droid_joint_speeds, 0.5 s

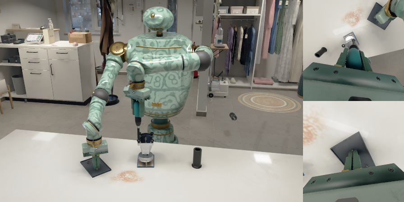R joints 52 11 -33 51 64 -108 -158, 576 -212 20, 0 0 -100, 50 -86 0, 2. L joints 103 4 -96 77 130 -104 74, 493 -26 269, 0 0 -100, -50 -86 0, 34. Torso joints 343. Base. Camera 1554 244 735, -92 -18 -35, -19 98 0

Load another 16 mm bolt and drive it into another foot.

[-0.11, 0.07, 0.16, 0.41, 0.23, -0.41, 0.54, 1.00, -0.03, 0.00, -0.01, -0.01, -0.03, 0.02, -0.01, 0.78, 0.000, 0.000, 0.000, 0.000]
